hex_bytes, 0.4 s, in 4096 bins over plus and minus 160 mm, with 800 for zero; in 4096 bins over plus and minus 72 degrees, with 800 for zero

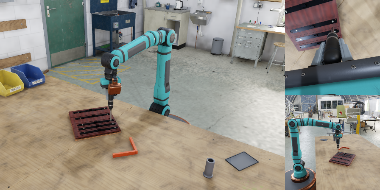R -158 663 1350, 0 100 0, 93 0 37, 32. Base. Camera 858, 2 43 90, 100 -5 0

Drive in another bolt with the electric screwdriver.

7727E4878800800800FFF800800800
